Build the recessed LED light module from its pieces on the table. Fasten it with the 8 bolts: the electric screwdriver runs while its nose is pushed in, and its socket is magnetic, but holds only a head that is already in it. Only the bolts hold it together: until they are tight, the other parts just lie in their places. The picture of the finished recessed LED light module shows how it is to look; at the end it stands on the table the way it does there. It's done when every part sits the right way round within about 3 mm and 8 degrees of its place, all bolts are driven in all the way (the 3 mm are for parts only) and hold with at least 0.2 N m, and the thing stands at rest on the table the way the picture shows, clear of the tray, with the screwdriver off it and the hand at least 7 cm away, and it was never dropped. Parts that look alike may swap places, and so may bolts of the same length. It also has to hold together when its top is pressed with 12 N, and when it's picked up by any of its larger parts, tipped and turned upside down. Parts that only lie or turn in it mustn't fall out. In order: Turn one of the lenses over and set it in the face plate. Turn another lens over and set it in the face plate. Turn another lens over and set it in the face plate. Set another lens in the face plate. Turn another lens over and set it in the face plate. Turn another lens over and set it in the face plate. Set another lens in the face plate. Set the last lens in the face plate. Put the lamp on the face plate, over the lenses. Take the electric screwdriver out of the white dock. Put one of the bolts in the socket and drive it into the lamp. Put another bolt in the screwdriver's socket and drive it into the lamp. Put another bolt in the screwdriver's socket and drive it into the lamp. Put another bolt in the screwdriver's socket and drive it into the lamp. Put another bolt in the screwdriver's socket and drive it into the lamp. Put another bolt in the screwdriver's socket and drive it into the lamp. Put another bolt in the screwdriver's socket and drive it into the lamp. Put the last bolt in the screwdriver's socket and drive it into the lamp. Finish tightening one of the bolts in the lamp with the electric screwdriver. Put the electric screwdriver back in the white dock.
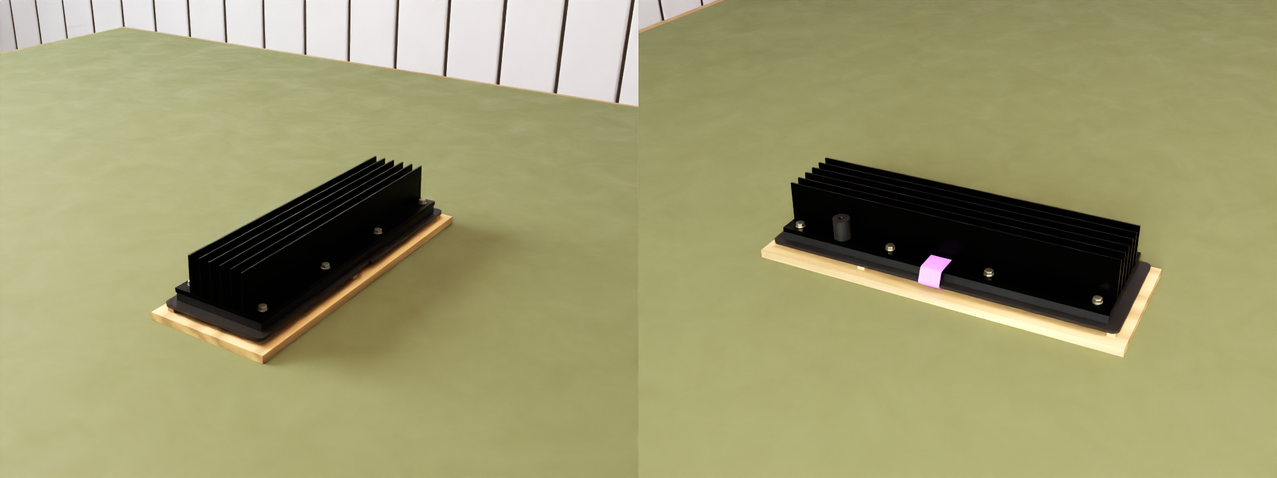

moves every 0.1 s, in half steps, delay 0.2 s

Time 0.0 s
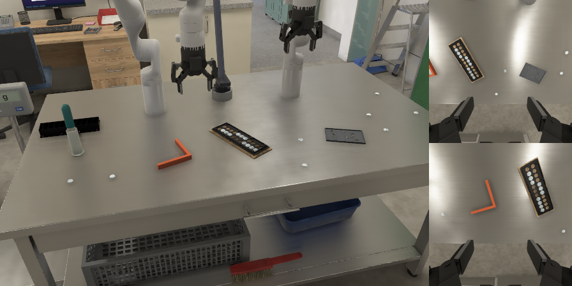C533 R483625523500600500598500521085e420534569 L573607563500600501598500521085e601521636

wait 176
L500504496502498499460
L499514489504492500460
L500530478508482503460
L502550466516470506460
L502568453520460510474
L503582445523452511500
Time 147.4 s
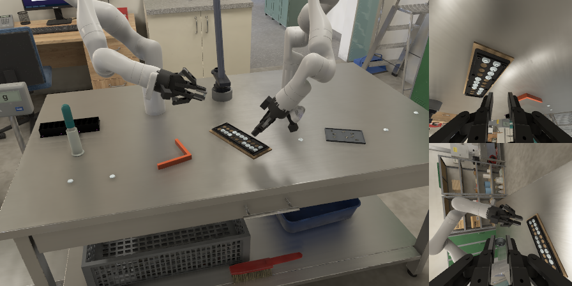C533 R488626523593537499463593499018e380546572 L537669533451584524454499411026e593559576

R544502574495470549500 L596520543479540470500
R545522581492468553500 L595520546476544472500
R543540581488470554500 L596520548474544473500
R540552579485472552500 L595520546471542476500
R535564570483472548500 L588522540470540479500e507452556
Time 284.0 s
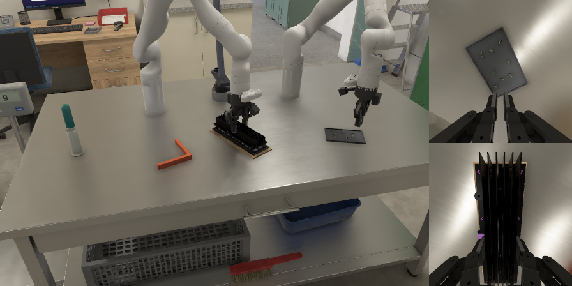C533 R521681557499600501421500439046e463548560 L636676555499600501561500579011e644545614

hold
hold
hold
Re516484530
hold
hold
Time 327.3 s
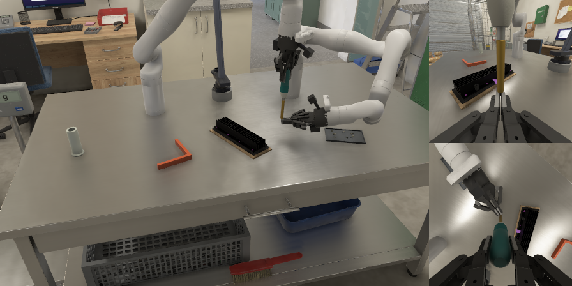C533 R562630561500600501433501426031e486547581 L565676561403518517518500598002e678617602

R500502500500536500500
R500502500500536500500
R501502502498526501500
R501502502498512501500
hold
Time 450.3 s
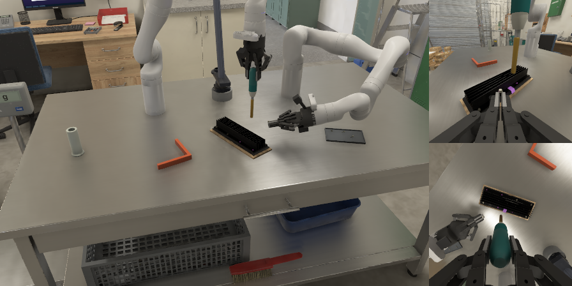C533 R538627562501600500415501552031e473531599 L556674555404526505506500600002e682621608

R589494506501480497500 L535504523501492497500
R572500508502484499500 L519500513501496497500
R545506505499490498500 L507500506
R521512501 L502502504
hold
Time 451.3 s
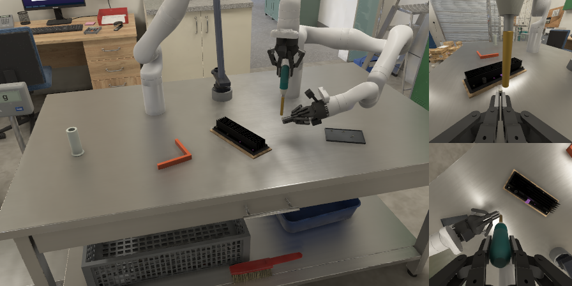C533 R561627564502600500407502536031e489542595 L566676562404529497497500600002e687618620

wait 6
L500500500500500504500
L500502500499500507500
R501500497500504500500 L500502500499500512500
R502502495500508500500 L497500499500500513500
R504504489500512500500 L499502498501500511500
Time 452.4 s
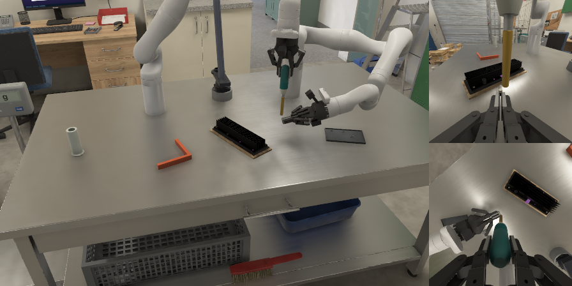C533 R561627564502600500407502536031e489542595 L566676562403526497497500600002e688621620

R504506489500512500500 L500502500500500509500
R501508493500508500500
R501510497 L500500500
hold
L498498501
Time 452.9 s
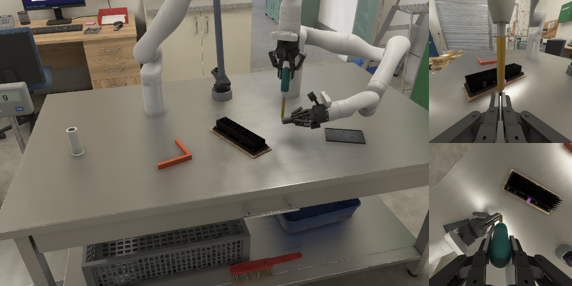C533 R562629562502600500410502544031e490543594 L566676562402518497497500600002e688629622

hold
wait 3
L500500500500500500512
hold
hold
hold
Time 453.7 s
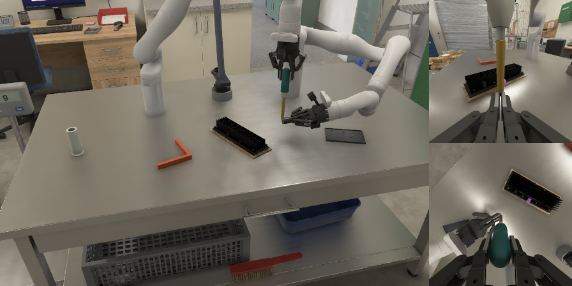C533 R562630562502600500410502544031e490544594 L566676562402518497497500600002e688629622

hold
hold
R500496500
R499492503
R499488503
R501484502
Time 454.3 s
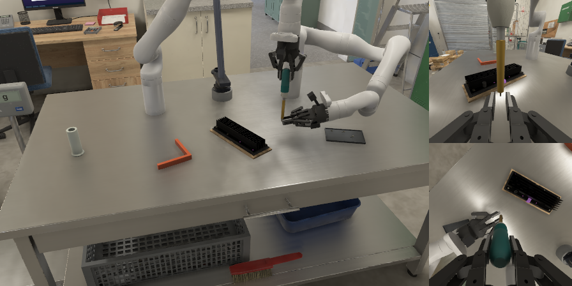C533 R562630562502600500410502544031e490543594 L566676562402518497497500600018e688629622

R502486499
hold
hold
R498500501
hold
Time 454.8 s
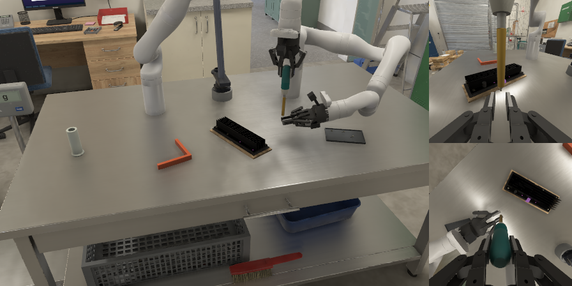C533 R562627562502600500410502544031e490543594 L566676562402518497497500600018e688629622

hold
hold
hold
hold
hold
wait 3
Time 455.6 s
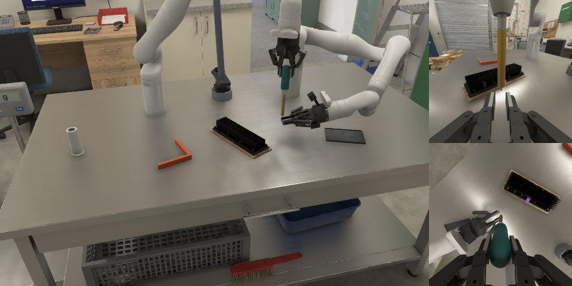C533 R562627562502600500410502544031e490543594 L566676562402518497497500600018e688629622

hold
R500496500 L502500499
R496490500 L512498501499500498500
R486484502500502500500 L523496502499500494500
R460488508500504500500 L541490503500498478500
R432496515500508500500 L549486501503496461500
R409508519500510500500 L553482499504492447500
R399516519500510500500 L548484504505492440492
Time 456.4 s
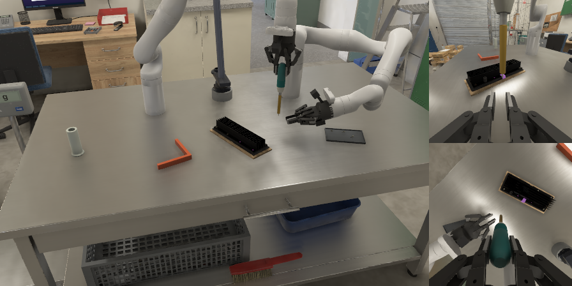C533 R556625563501600500411501545031e486540595 L572675562404528496496500600018e689622624

R394526519501510502500 L546484504506494437500
R395526521501510502500 L546486504506492437500
R406524521501508502500 L546486504506488437500
R424524516501508502500 L547488506508482438500
R453522509 L546490503510474447500
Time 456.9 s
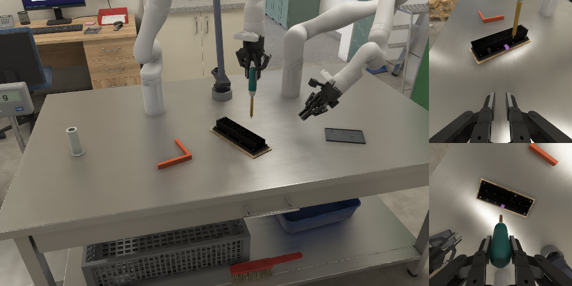C533 R530631569502600500416501554031e466527603 L585671563433574492488499599014e674570624

R478520504 L543492502512468455500
R494512501 L540496501511462464500e370418497
L534498502510460471500
L530500503509458478500
R500498500 L527500505509458482500
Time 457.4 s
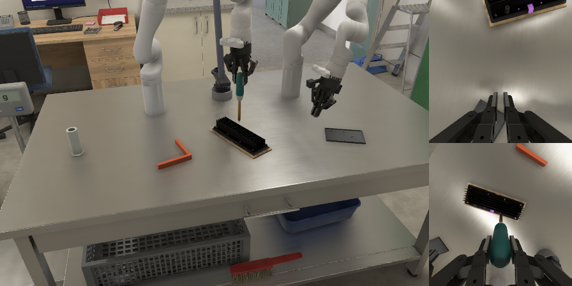C533 R521636570501600500417501556031e459524606 L596669564471595488461499592010e638537624

L524500504510456484500
L522502505511454486500
L523504502510450489500e437488484
L525504501509446491500
L522504500509444491500
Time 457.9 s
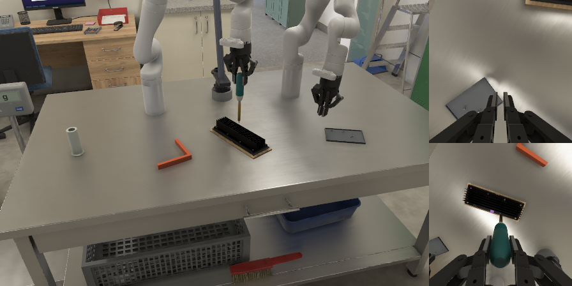C533 R521636570501600500417501556031e459524606 L604670565490599490424499565010e616529621

L523506502508442494500
L521508503507440497500
L522510505505440497500
L520510504505440497500
L521510503504438498500
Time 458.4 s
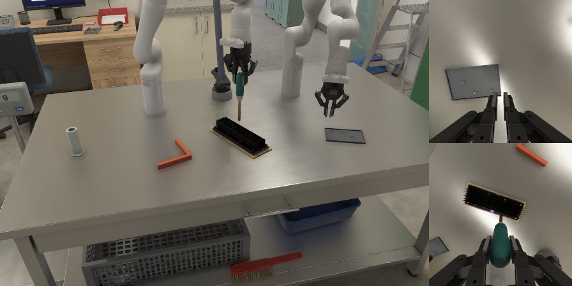C533 R521636570501600500417501556031e459524606 L609671565498600494403499522010e609528618

L521512501502438499500
L519512502502438499500
L517512503503438501500
L518510500500438500500
L518510500500438500500
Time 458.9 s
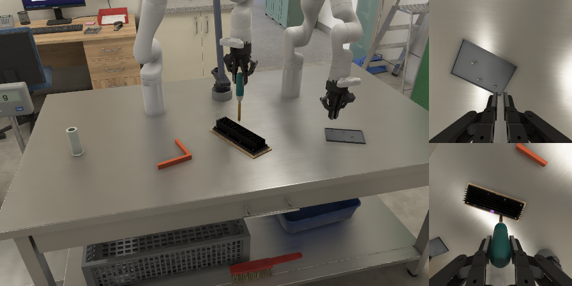C533 R521636570501600500417501556031e459524606 L614674566501600497406500466010e604530613

L516510501503438501500
L519510502503438501500
L519510502500438500500
L519508502500438500500
L517510503501440502500
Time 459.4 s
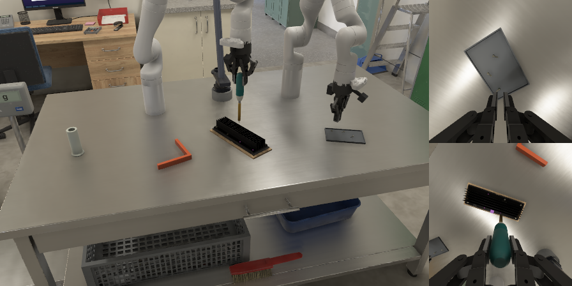C533 R521636570501600500417501556031e459524606 L619677566501600499440500420010e601532609

L518512500501440502500
L517516503501440502500
L515520504500444500500
L513524505500454500500
L508524503500472500500
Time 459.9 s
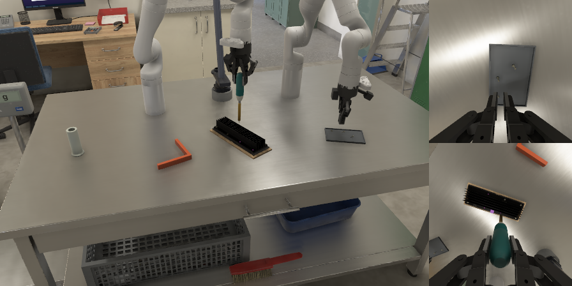C533 R521636570501600500417501556031e459524606 L624681567501600500496500400010e599535603

L505522502500488500500
L501514502
L500506500
hold
hold
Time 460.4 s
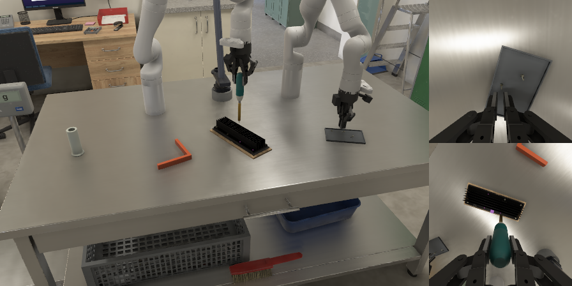C533 R521636570501600500417501556031e459524606 L625685567500600500509500400010e600537599

hold
hold
hold
hold
hold
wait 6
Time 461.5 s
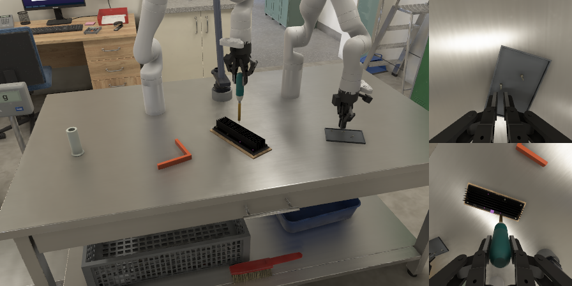C533 R521636570501600500417501556031e459524606 L625685567501600500509500400010e600537599

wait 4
R500500500 L500502500
R501506497 L500512500
R500514496 L500522500
R500522496 L500526500
R500528496 L500524500
R501524497 L500518500
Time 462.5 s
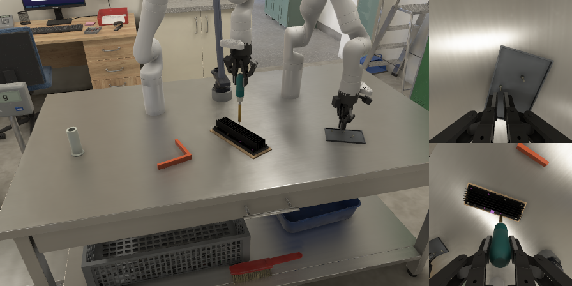C533 R521639570501600500417501556031e460525605 L625688567500600500509500400010e601540596

R499516498
R500508500 L500504500
R498508501 L500504500500502500495
L500504500500502500495
L500504500500500500495
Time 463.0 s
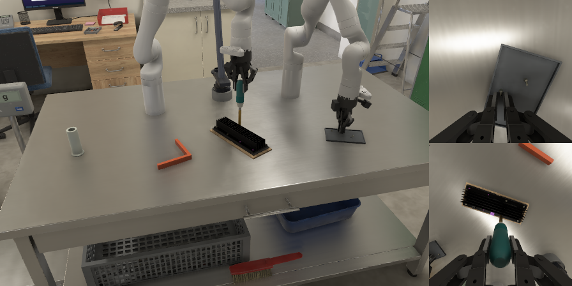C533 R521643569501600500417501556031e462526604 L625691567501600500509500400010e602541595

hold
hold
hold
hold
hold
hold
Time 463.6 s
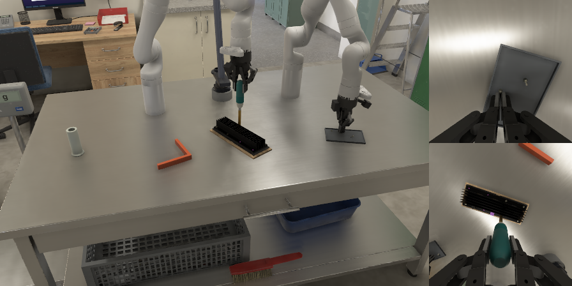C533 R521643569501600500417501556031e462526604 L625691567501600500509500400002e602541595

hold
hold
hold
hold
hold
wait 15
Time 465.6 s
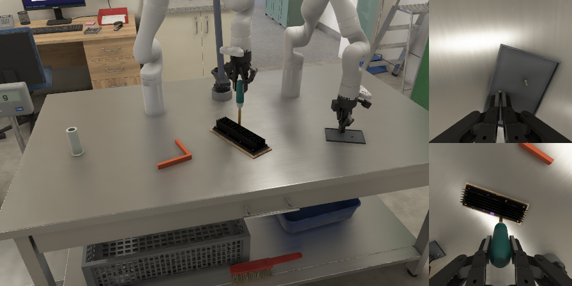C533 R521643569501600500417501556031e462526604 L625691567501600500509500400002e602541595

hold
hold
hold
hold
hold
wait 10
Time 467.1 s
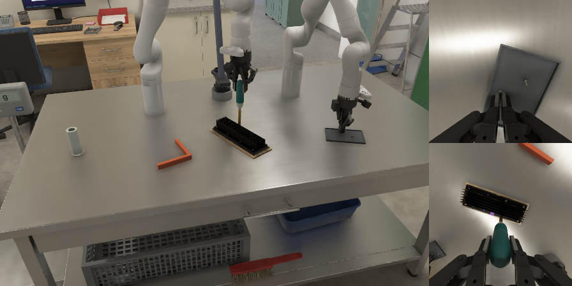C533 R521643569501600500417501556031e462526604 L625691567501600500509500400002e602541595

hold
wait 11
R498506501
R498510501
R497510499
R499508498
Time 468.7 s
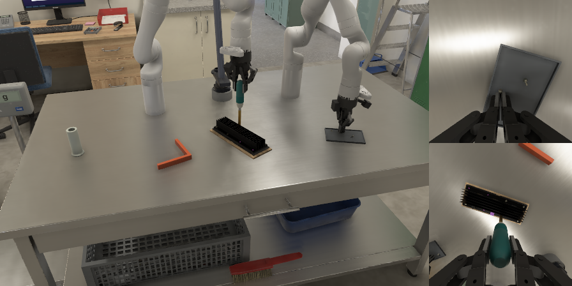C533 R521644569501600500417501556031e462526604 L625691567501600500509500400002e602541595

R500508500
R501508502
hold
R499498503
hold
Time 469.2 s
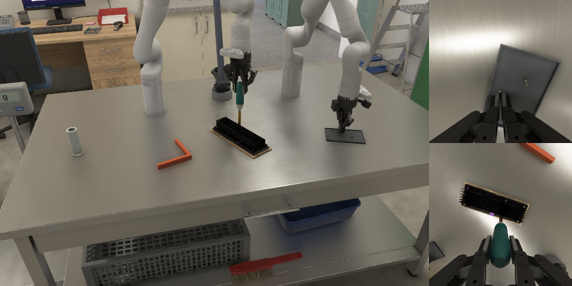C533 R521645569501600500417501556031e462526603 L625691567501600500509500400002e602541595

R498498501
R499498498
hold
hold
hold
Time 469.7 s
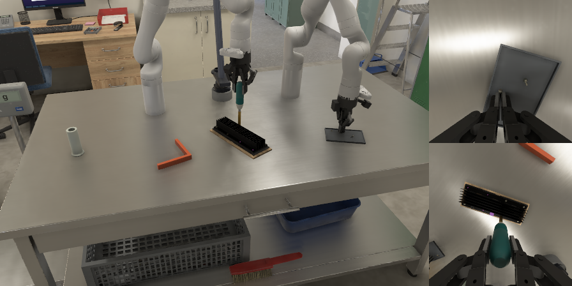C533 R521645569501600500417501556031e462526604 L625691567501600500509500400002e602541595

hold
Le480506490
hold
hold
hold
hold
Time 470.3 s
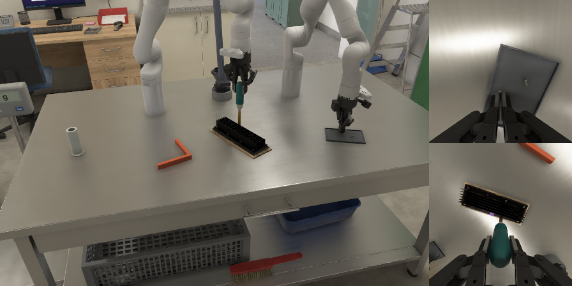C533 R521645569501600500417501556031e462526603 L625691567501600500509500400002e600541594

hold
hold
hold
hold
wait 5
L500502500
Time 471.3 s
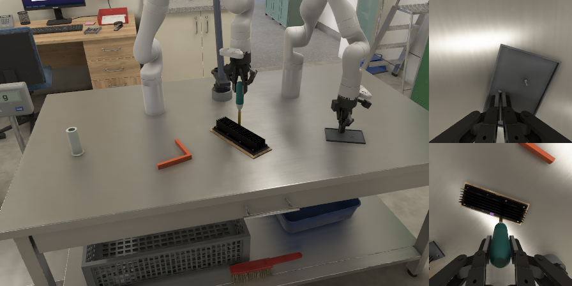C533 R521645569501600500417501556031e462526603 L625691567501600500509500400002e600541594

R500502500 L500494500500502500500
R500506500 L498482501500504500500
R501510502 L488472499499518498500
R501514502 L478468495500538496500
R501516502 L470472492500554496500
R501518502 L465476488499560494500
L462482489499564494500
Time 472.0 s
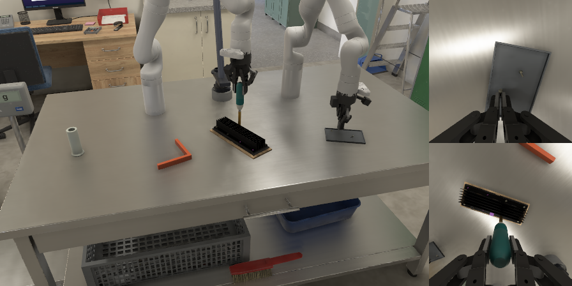C533 R521646569501600500417501556031e463526603 L623686567502600500495500400002e597538598

L461484488497564495500
L461486488497564495500
L458486487496564495500
L459486488496564495500
L463488491494564496500
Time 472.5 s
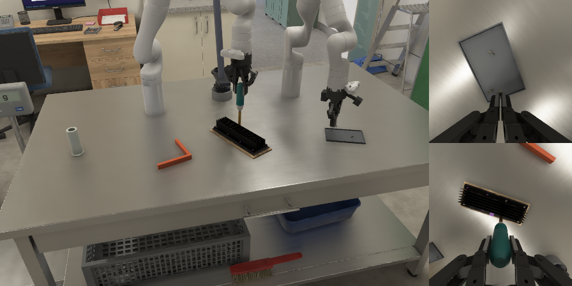C533 R521646569500600500417500556031e464526603 L612681564506600495436500423002e592533605

L462488489494564496500
L464486489494562496500
L462484485493564499500
L464488489494564501500
L463486487494564501500
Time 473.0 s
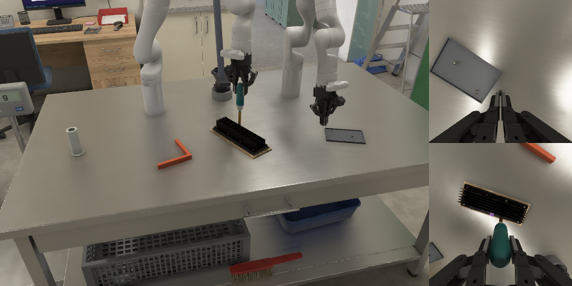C533 R521646569500600500417500556031e463526603 L602677561504599487404500471002e594530611

L463484487494564501500
L463484487494564501500
L461486488493562503500
L458486487494562505500
L459488488494562505500
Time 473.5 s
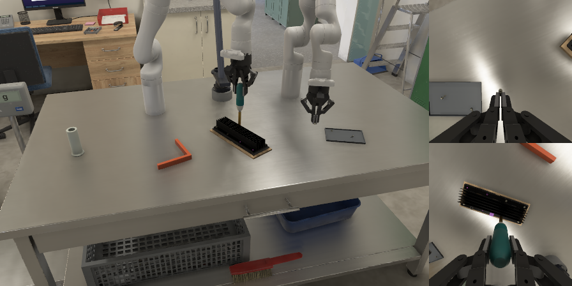C533 R521646569501600500417500556031e463526603 L592673557495598481405501530002e603529615

L459488488494560507500
L462488489493558508500
L460488486494558510500
L456490488494558512500
L454488487493558514500
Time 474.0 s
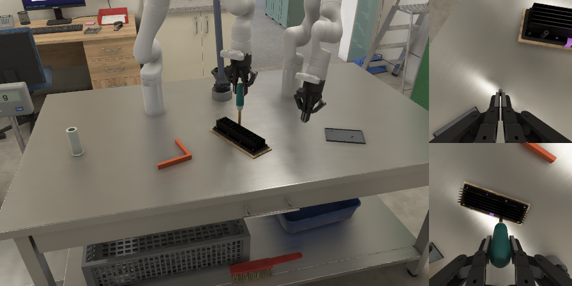C533 R521647569501600500417501556031e463526603 L582670554480596482435501576002e617532614

L453490489493558519500
L452492487495558522500
L449496486497558526500
L442496485499556531500
L439498484501552539500
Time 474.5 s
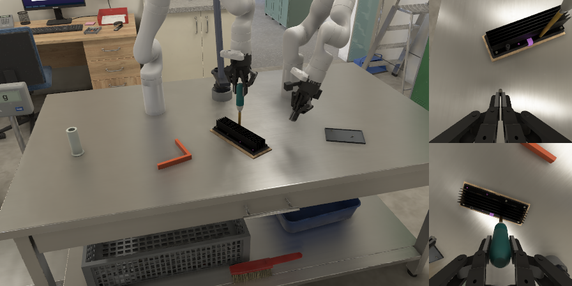C533 R521647569501600500417501556031e463526603 L571667551462592491477500597002e632541609

L436500482504544547500
L434506483509530556500
L431510484513516560500
L435518484515506564500
L438520485515502564500
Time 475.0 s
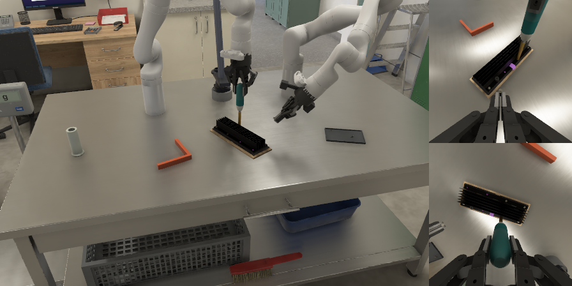C533 R521647569501600500416501555031e463526603 L553666547428568515521501598002e657582589

L446528488516500561500
L454530491515498550500
L471534499510498531500
L486528502504500514500
L496520502
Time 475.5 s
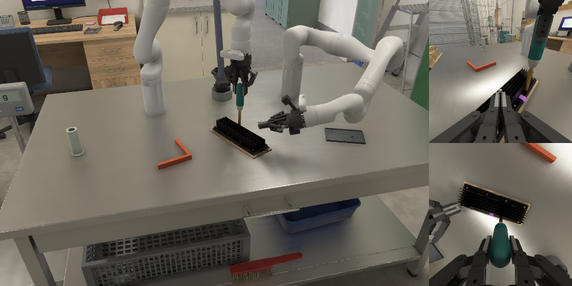C533 R521647569501600500417501556031e463526603 L540671543406526521522500598002e662622583

L499510503
hold
hold
hold
hold
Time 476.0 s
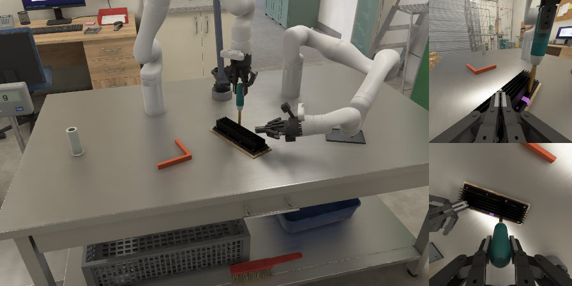C533 R521647569501600500417501556031e463526603 L538675544404520522522500598002e662630582

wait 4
L500508500
L500520500
R498506501 L498528501
R498500501 L498520501
R498492501 L500510500
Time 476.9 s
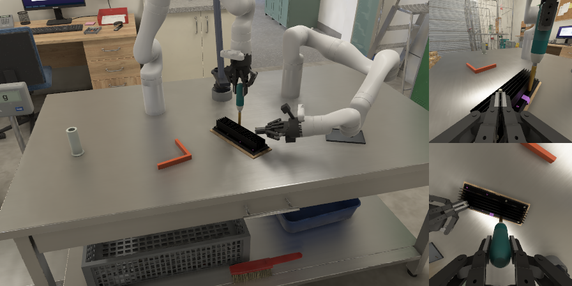C533 R521647569501600500417501556031e463526603 L538677544405520522522500598002e662631582

R501484502
R501470502
R503452501
R503454501
R504464503
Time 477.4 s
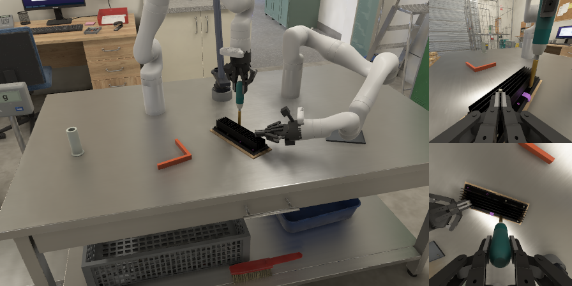C533 R521642570501600500417501556031e461525605 L538679544404520522522500597002e661633582

R502478504
hold
hold
hold
hold
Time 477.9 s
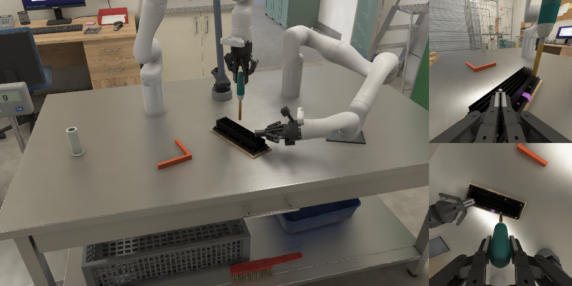C533 R522636570501600500417501556031e459524606 L538679544404519522522500597002e661633582

hold
hold
hold
hold
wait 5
R500496500
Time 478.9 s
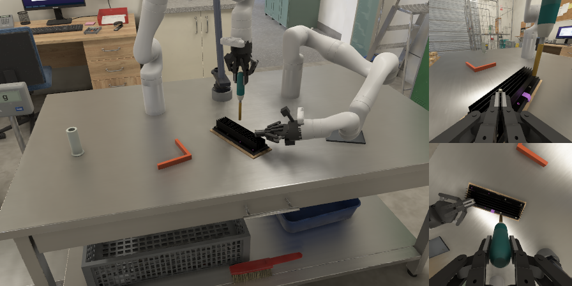C533 R522636570501600500417501556031e459524606 L538679544404519522522500597002e661633582

R504488500500498500500 L503496501
R514478498500490500500 L509484505
R539472495500474500500 L534476519500498500500
R566474489500456500500 L558478534501496502500
R586474486500444500500 L579490549502496504500
R593474482500438500500 L582494556502496504500
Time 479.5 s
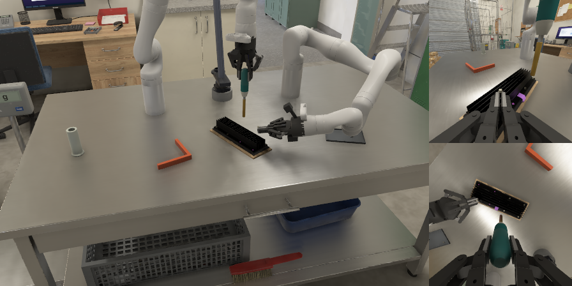C533 R527631569501600500410501545031e461525605 L543676546404520521521500598002e664631585

R598476482499436498500 L580500553500496504500
R596482483499436498500 L571504546500498504500
R590488484499442498500 L552506535
R578496487499448498500 L534504521501498502500
R555504489499466498500 L514502511
